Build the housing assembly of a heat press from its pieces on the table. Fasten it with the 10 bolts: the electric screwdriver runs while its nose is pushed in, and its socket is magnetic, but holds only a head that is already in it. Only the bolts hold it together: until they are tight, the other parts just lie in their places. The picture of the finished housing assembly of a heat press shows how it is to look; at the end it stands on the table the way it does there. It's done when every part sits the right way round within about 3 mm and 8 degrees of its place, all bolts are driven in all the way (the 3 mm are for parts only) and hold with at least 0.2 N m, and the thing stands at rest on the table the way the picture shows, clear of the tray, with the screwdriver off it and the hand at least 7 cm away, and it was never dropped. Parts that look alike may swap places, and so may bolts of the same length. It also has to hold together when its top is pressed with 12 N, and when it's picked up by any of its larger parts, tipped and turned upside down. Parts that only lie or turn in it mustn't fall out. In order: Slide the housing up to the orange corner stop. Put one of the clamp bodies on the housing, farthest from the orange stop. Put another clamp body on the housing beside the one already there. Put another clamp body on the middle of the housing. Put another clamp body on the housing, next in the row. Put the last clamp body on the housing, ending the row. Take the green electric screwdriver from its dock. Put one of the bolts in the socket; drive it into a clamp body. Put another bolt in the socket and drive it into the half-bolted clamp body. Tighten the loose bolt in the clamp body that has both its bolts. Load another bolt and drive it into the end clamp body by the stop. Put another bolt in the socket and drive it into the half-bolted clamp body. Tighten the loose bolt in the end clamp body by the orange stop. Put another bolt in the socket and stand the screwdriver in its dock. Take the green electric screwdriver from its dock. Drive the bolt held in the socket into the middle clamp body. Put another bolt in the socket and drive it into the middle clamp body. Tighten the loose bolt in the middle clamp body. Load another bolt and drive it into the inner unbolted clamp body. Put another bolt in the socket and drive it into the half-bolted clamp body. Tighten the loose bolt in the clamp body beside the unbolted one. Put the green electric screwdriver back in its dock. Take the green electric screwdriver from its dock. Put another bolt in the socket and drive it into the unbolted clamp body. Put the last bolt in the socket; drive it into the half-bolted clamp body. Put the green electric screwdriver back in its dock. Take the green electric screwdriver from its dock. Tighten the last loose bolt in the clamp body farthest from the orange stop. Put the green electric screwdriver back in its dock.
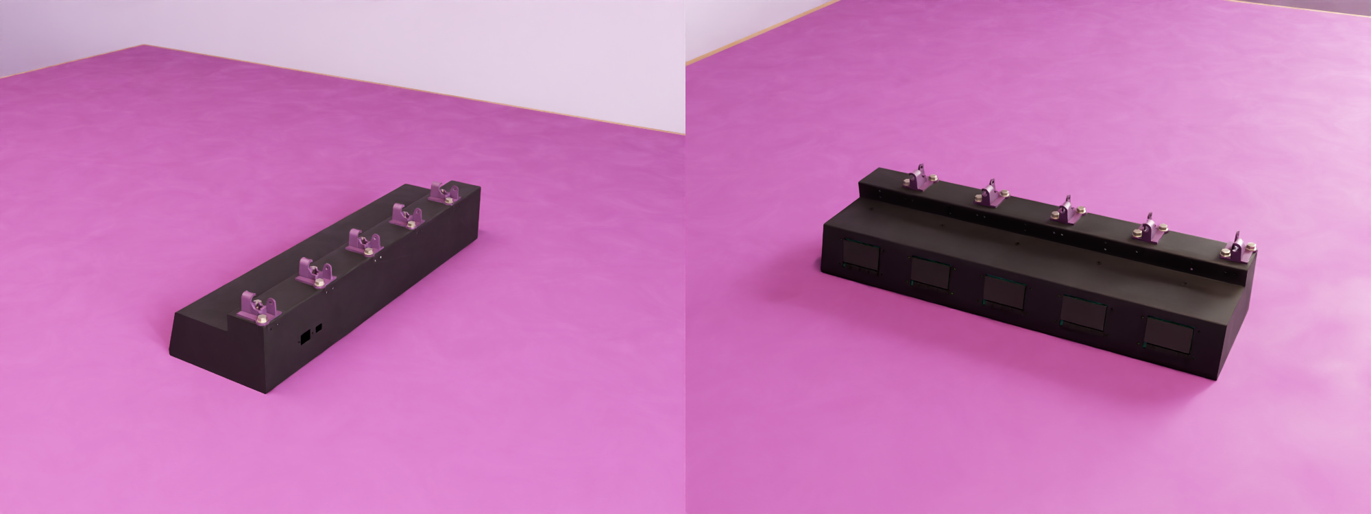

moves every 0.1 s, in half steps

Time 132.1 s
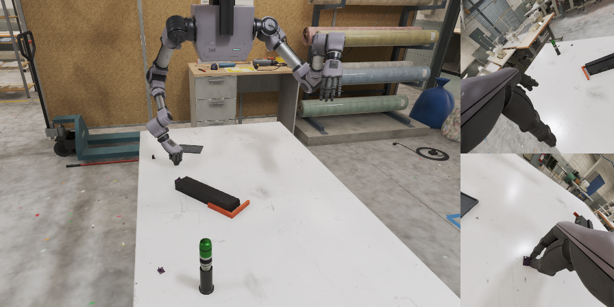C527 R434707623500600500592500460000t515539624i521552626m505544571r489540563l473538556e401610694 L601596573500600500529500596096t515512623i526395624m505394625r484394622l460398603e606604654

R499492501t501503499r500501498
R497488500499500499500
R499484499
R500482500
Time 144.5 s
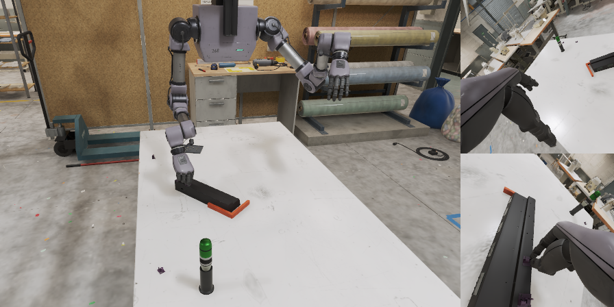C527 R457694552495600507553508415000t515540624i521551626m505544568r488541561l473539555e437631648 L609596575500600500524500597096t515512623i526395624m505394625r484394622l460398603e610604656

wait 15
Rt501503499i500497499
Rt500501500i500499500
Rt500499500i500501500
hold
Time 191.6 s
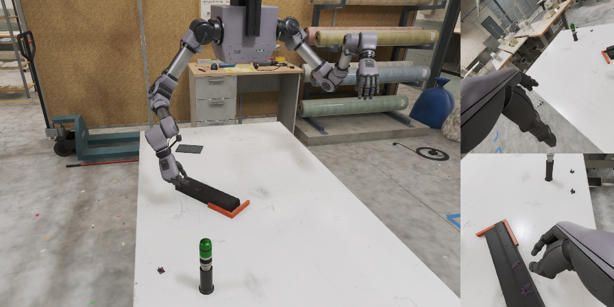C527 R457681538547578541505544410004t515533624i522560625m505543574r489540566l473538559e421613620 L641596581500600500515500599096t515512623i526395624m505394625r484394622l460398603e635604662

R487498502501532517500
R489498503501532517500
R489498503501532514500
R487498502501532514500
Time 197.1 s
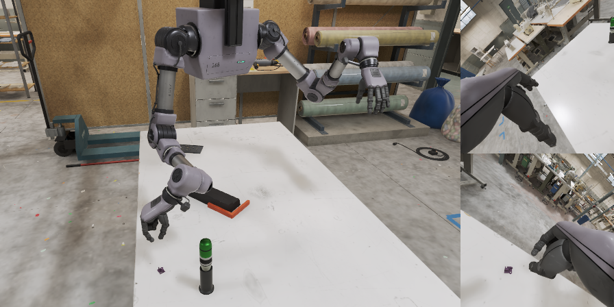C527 R446678446500600500402500478004t515533624i522560625m505543574r489540566l473538559e439627528 L630596537500600500490500600096t515512623i526395624m505394625r484394622l460398603e604604614

hold
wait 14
R500502500
R500512500
R500524500
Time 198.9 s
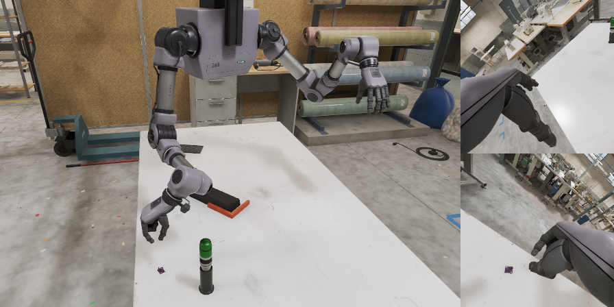C527 R446680446500600500402500478004t515533624i522560625m505543574r489540566l473538559e439627528 L630596537500600500490500600096t515512623i526395624m505394625r484394622l460398603e604604614

R501542501
R501558501
R500566503
R496566504500502500500
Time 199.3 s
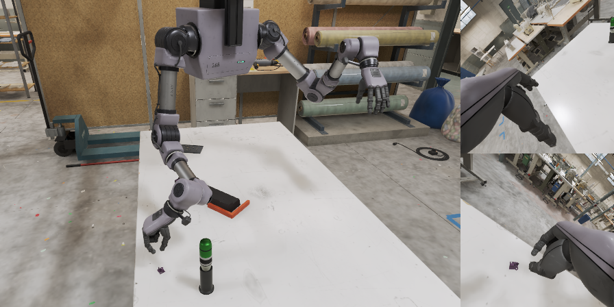C527 R446692447500600500402500478004t515533624i522560625m505543574r489540566l473538559e443628528 L630596537500600500490500600096t515512623i526395624m505394625r484394622l460398603e604604614

R496552504
R497534503
hold
R499504499
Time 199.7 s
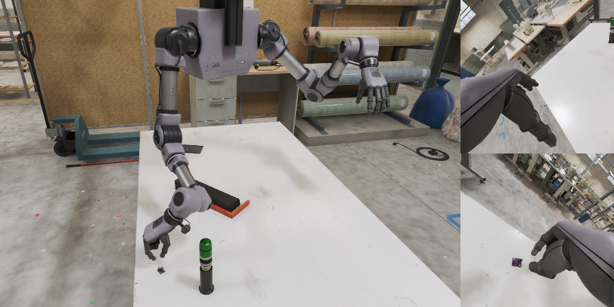C527 R445699447500600500402500479004t515533624i522560625m505543574r489540566l473538559e445628527 L630596537500600500490500600096t515512623i526395624m505394625r484394622l460398603e604604614

R499500499
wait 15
R501502499
R501508496
R502516491
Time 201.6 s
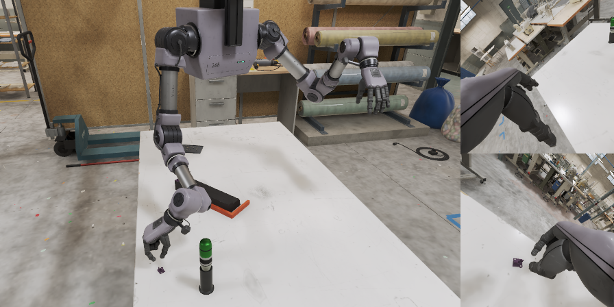C527 R445699447500600500402500479004t515533624i522560625m505543574r489540566l473538559e445628527 L630596537500600500490500600096t515512623i526395624m505394625r484394622l460398603e604604614

R504524487
R504528487
R502526491
R501522496
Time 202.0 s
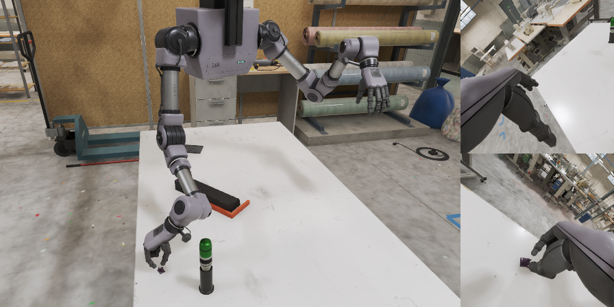C527 R446705444500600500402500479004t515533624i522560625m505543574r489540566l473538559e449627523 L630596537500600500490500600096t515512623i526395624m505394625r484394622l460398603e604604614

R501514499
R501508499
R500504500
hold
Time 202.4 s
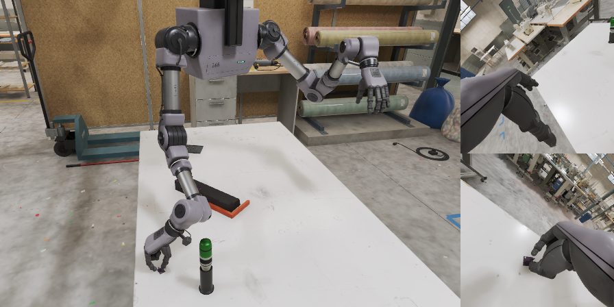C527 R446707444500600500402500479004t515533624i522560625m505543574r489540566l473538559e450626522 L630596537500600500490500600096t515512623i526395624m505394625r484394622l460398603e604604614

hold
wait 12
Rt500502500i500499500
Rt500505500i499496500
Rt500505500
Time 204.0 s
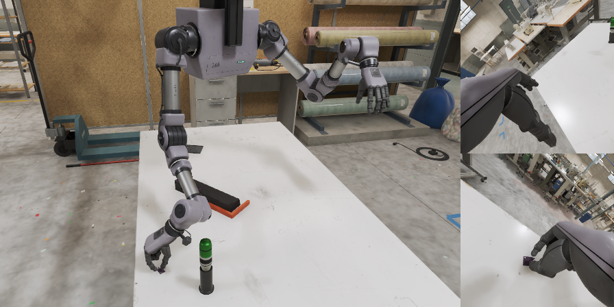C527 R446707444500600500402500479000t515536624i521558626m505543574r489540566l473538559e450626522 L630596537500600500490500600096t515512623i526395624m505394625r484394622l460398603e604604614

Rt500505500i499495500
Rt500505500i499495500
Rt500505500i499495500
Rt501502499i500498499
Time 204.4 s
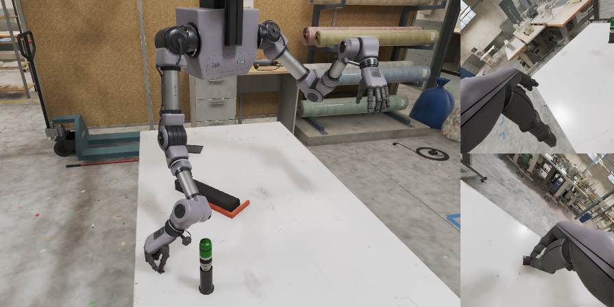C527 R446707444500600500402500479000t514540625i521554626m505543574r489540566l473538559e450626522 L630596537500600500490500600096t515512623i526395624m505394625r484394622l460398603e604604614

Rt501504498i500496498m500500498r500500498l500500499
Rm500500497r500500497l500500498
R500496500t501505499i500494499m500500497l500500497
R500492500m500500497r500500497
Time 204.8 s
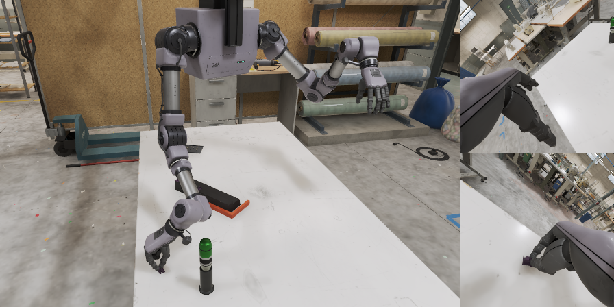C527 R446707444500600500402500479000t515541624i521552626m505544571r489540563l473538557e450626522 L630596537500600500490500600096t515512623i526395624m505394625r484394622l460398603e604604614

R500490500m500500497r500501498l500501498
R500486500r500501498
R500482500i500496498l500501499
R499480501
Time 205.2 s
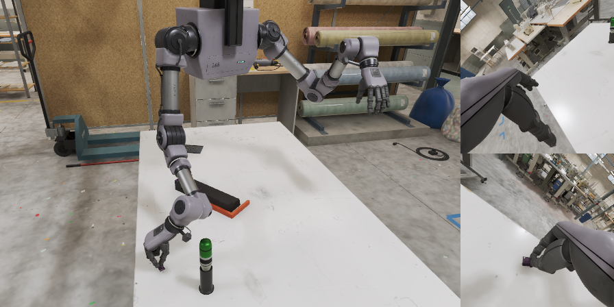C527 R446703444500600500402500479000t514541624i521552626m505544568r488541561l473539555e449627523 L630596537500600500490500600096t515512623i526395624m505394625r484394622l460398603e604604614

R500482500
R499482499
R499486499
R499492499
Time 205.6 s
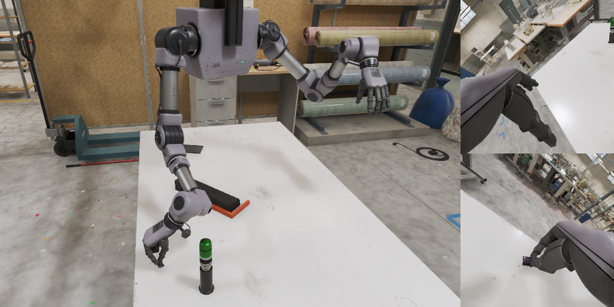C527 R446700444500600500402500479000t514541624i521552626m505544568r488541561l473539555e447627524 L630596537500600500490500600096t515512623i526395624m505394625r484394622l460398603e604604614

hold
hold
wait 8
Rt500505499
hold
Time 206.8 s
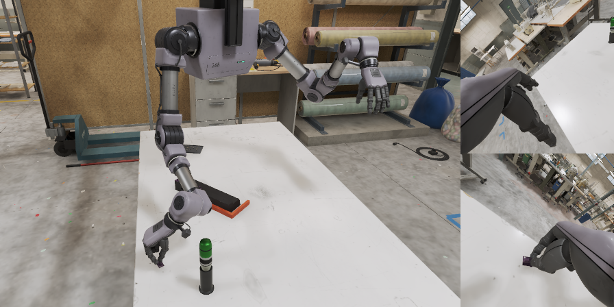C527 R446700444500600500402500479000t514541624i521552626m505544568r488541561l473539555e447627524 L630596537500600500490500600096t515512623i526395624m505394625r484394622l460398603e604604614

hold
hold
hold
Rt502504498
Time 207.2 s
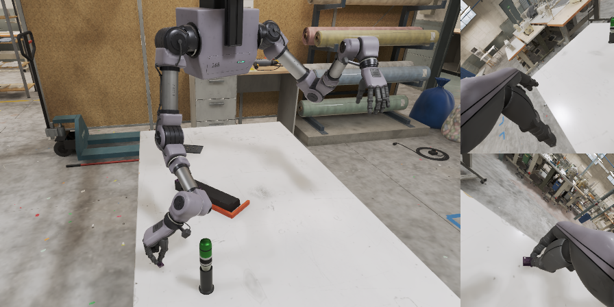C527 R446700444500600500402500479000t514542625i521552626m505544568r488541561l473539555e447627524 L630596537500600500490500600096t515512623i526395624m505394625r484394622l460398603e604604614

hold
hold
Rt501504499
hold
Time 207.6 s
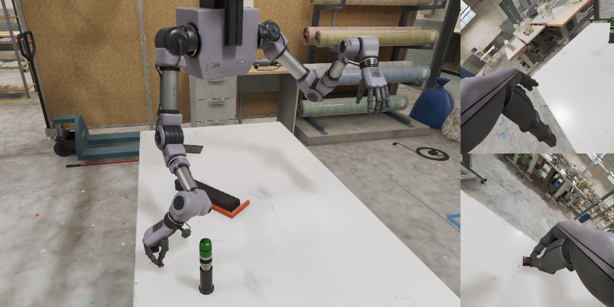C527 R446700444500600500402500479000t514541624i521552626m505544568r488541561l473539555e447627524 L630596537500600500490500600096t515512623i526395624m505394625r484394622l460398603e604604614

hold
hold
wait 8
R500492503500498500500
R502482510500492500500
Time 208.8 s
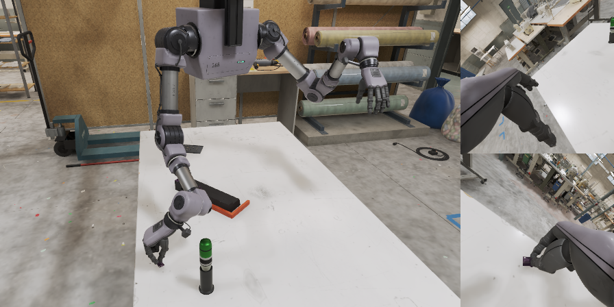C527 R446699444500600500402500478000t514541624i521552626m505544568r488541561l473539555e446627524 L630596537500600500490500600096t515512623i526395624m505394625r484394622l460398603e604604614

R502466518500486500500
R504446525500478500500
R507436531500470500500
R509434535500466500500
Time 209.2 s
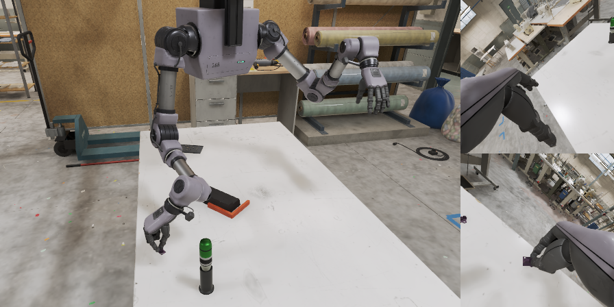C527 R447689449500600500407500463000t514541624i521552626m505544568r488541561l473539555e439629534 L630596537500600500490500600096t515512623i526395624m505394625r484394622l460398603e604604614

R511450539500464500500
R509470541500462500500
R508488539500464500500
R505496539501464499500
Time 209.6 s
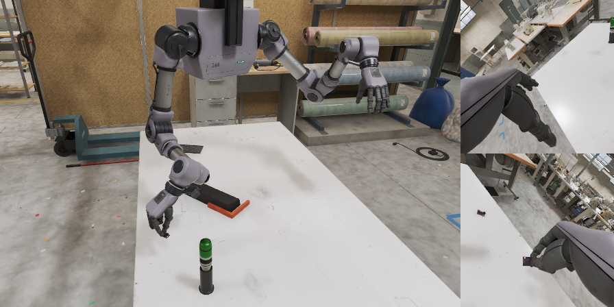C527 R449681457500600500420500440000t514541624i521552626m505544568r488541561l473539555e432629547 L630596537500600500490500600096t515512623i526395624m505394625r484394622l460398603e604604614

R505500539501462499500
R506500541499462499500
R508498542499464499500
R509500543500464497500
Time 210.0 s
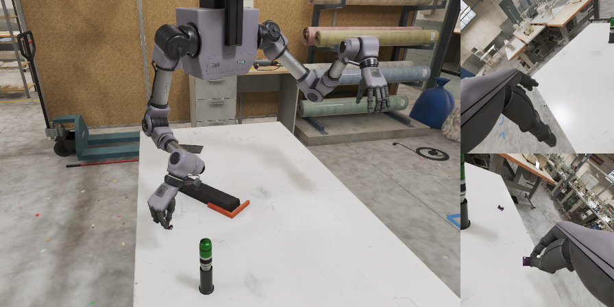C527 R450681466500600500440500420000t514541624i521552626m505544568r488541561l473539555e426627559 L630596537500600500490500600096t515512623i526395624m505394625r484394622l460398603e604604614

R509500541500464500500
R508500542500462500500
R508500542501462499500
R508500539500464497500
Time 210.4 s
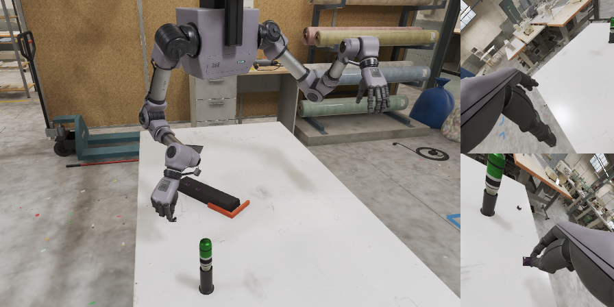C527 R452681475500600500465500406000t514541624i521552626m505544568r488541561l473539555e420623570 L630596537500600500490500600096t515512623i526395624m505394625r484394622l460398603e604604614

R509500538499464499500
R509500538499464499500
R508500539501462499500
R506500538501462499500
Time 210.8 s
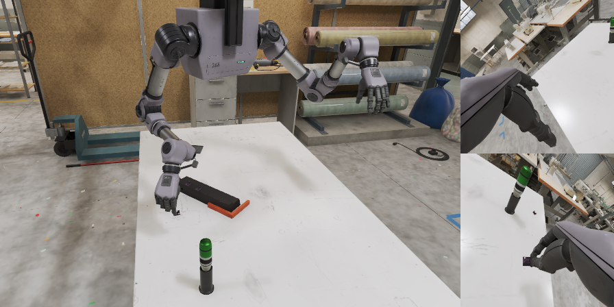C527 R454681484501600500492500400000t514541624i521552626m505544568r488541561l473539555e415618578 L630596537500600500490500600096t515512623i526395624m505394625r484394622l460398603e604604614

R506502541500464497500
R508502539500464497500
R509498541500464500500
R509492541500464500500t502505499
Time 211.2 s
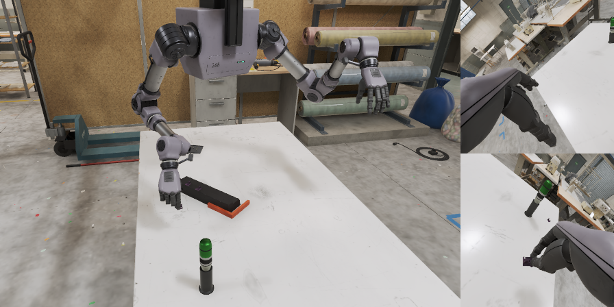C527 R456681492501600500519500402000t514541624i521552626m505544568r488541561l473539555e410613584 L630596537500600500490500600096t515512623i526395624m505394625r484394622l460398603e604604614

R509490541500464497500
R507488534500466497500
R506490527501474499500
R507494519501482499500
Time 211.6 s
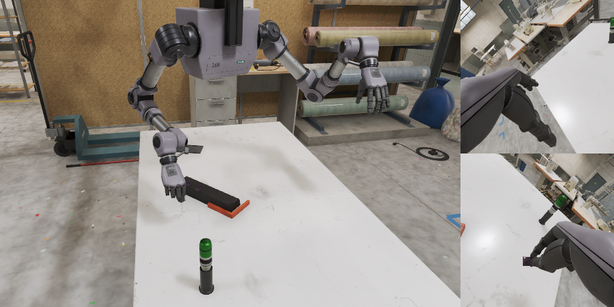C527 R457678500502600500542499409000t514542625i521552626m505544568r488541561l473539555e406608588 L630596537500600500490500600096t515512623i526395624m505394625r484394622l460398603e604604614

R503496511500490500500
R502498504500496500500
hold
hold
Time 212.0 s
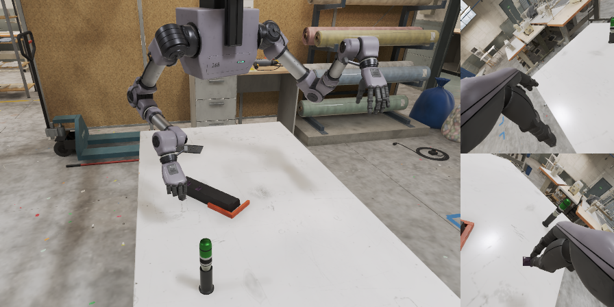C527 R458678501502600500546500411000t514542625i521552626m505544568r488541561l473539555e405607589 L630596537500600500490500600096t515512623i526395624m505394625r484394622l460398603e604604614

hold
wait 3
B497507502
B490520504
B483534507
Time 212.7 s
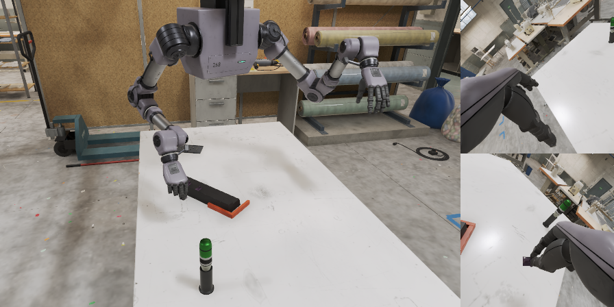C527 R460678503502600500547499412000t514542625i521552626m505544568r488541561l473539555e407607592 L632596540500600500490500599096t515512623i526395624m505394625r484394622l460398603e606604618

B478544510
B475549511
B476548511
B478542509
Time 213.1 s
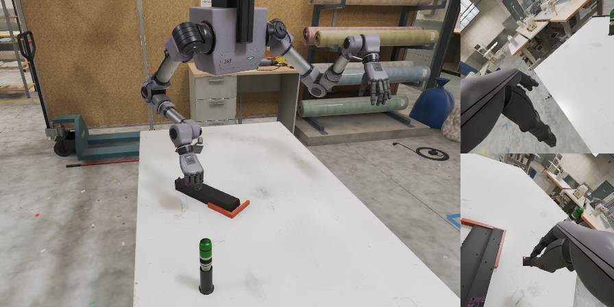C527 R473678524502600501550500413000t514542625i521552626m505544568r488541561l473539555e417607609 L644596566500600500487500599096t515512623i526395624m505394625r484394622l460398603e615604641

B484531507
B491517504
hold
hold
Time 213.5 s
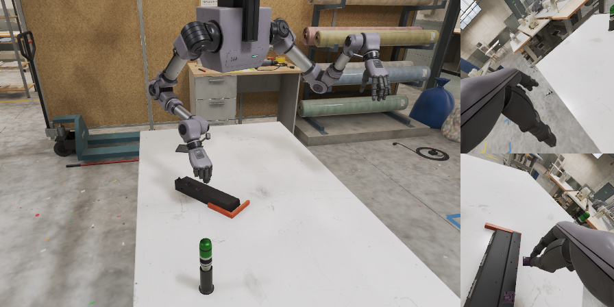C527 R479678533502600501551500414000t514542625i521552626m505544568r488541561l473539555e422607617 L649596577500600500485500599096t515512623i526395624m505394625r484394622l460398603e619604652

hold
hold
hold
hold
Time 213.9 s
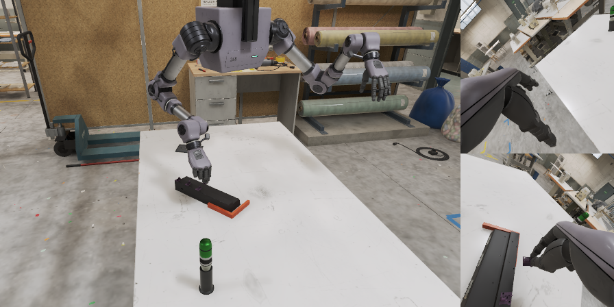C527 R478678532502600501551499414000t514542625i521552626m505544568r488541561l473539555e421607617 L648596576500600500485500599096t515512623i526395624m505394625r484394622l460398603e619604652

hold
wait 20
Rt501505498
hold
hold
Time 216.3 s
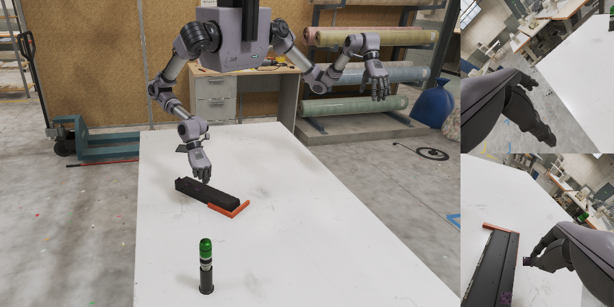C527 R478678532502600501551500414000t514542624i521552626m505544568r488541561l473539555e421607617 L649596576500600500485500599096t515512623i526395624m505394625r484394622l460398603e619604652

hold
hold
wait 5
R501506501
R504516501500502500500
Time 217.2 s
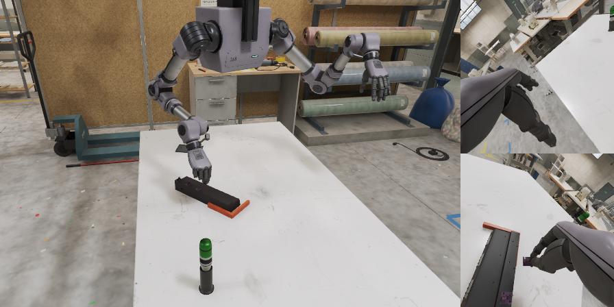C527 R479679532502600501551500414000t514542624i521552626m505544568r488541561l473539555e422607617 L648596576500600500485500599096t515512623i526395624m505394625r484394622l460398603e619604652

R509528502500504500500
R512540505500506500500
R513546506501506501500
R513548506501506501500
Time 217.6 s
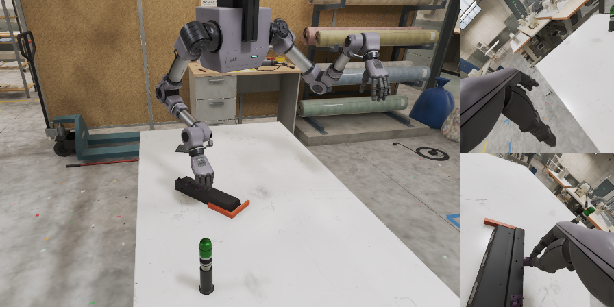C527 R481688533501600501547500412000t514542624i521552626m505544568r488541561l473539555e429611619 L649596576500600500485500599096t515512623i526395624m505394625r484394622l460398603e619604652

R510540504t502504499
R504530504
R500518503
R500510500
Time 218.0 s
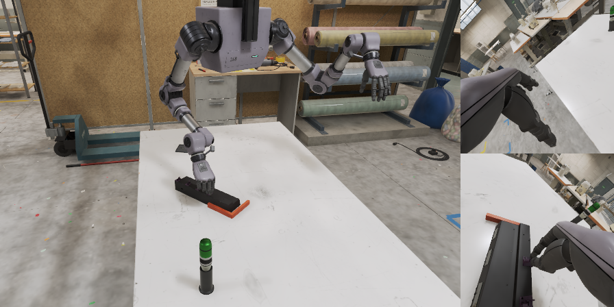C527 R482693534501600501546501411000t514542624i521552626m505544568r488541561l473539555e433613619 L649596576500600500485500599096t515512623i526395624m505394625r484394622l460398603e619604652

R500504500500502500500
R500502500
hold
hold
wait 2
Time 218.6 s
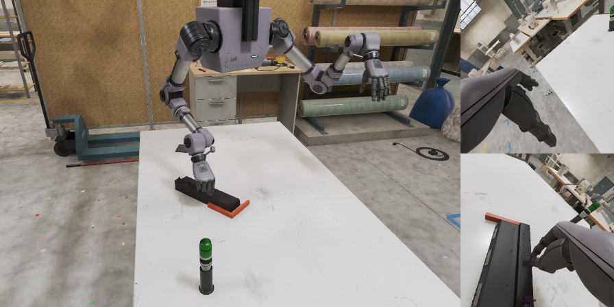C527 R482694534501600501546501411000t514542624i521552626m505544568r488541561l473539555e434613619 L649596576500600500485500599096t515512623i526395624m505394625r484394622l460398603e619604652

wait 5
R499502501
hold
R500504500
hold
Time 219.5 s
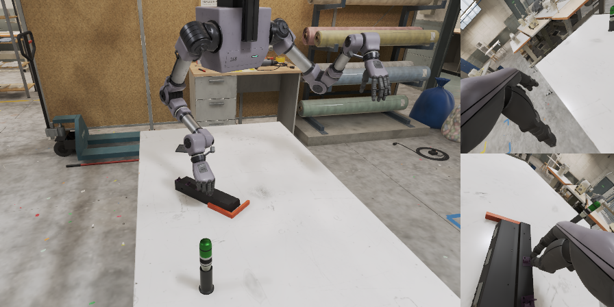C527 R482694534501600501546501411000t514542624i521552626m505544568r488541561l473539555e434613619 L649596576500600500485500599096t515512623i526395624m505394625r484394622l460398603e619604652

R500500500
R500500500
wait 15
Ri500496499
Rt501502499i500498499
Rt500499500i500500499
Ri500501500
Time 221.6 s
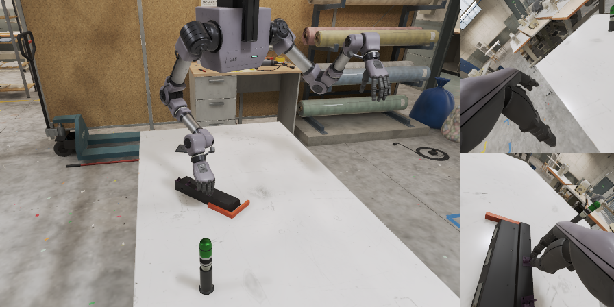C527 R482694534501600501546501411000t514541624i521553625m505544568r488541561l473539555e434613619 L649596576500600500485500599096t515512623i526395624m505394625r484394622l460398603e619604652

Rt500499500i500501500
Rt500499500i500501500
Rt500498500i500502500
Rt500494500i500505500m500500501r500500501
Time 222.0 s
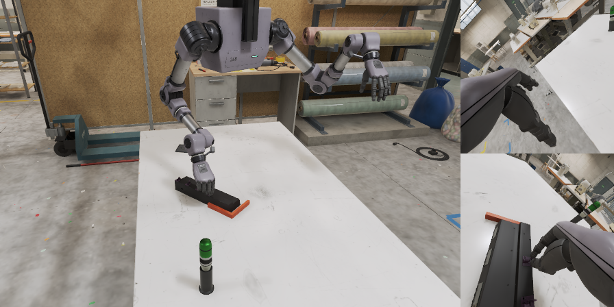C527 R482694534501600501546501411000t514540624i521554625m505544568r488541561l473539555e434613619 L649596576500600500485500599096t515512623i526395624m505394625r484394622l460398603e619604652

Rt501493500i501505500m500500503r500499503l500499502
Rt501495500m500500504r500499504l500499503
Rm500500504l500499503
R500498500m500500503r500500502l500500502
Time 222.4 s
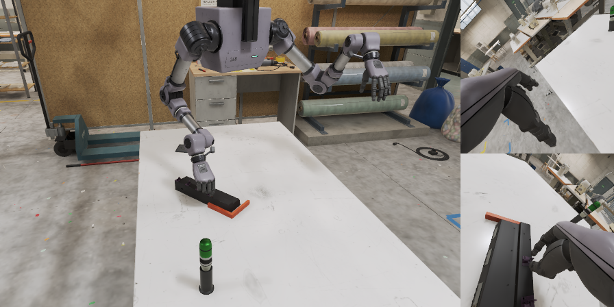C527 R482694534501600501546501411003t515533624i522559625m505543572r489540564l473538558e434613619 L649596576500600500485500599096t515512623i526395624m505394625r484394622l460398603e619604652

R500496500
R499490499r500500501l500500501
R499486499r500500501
R496480499
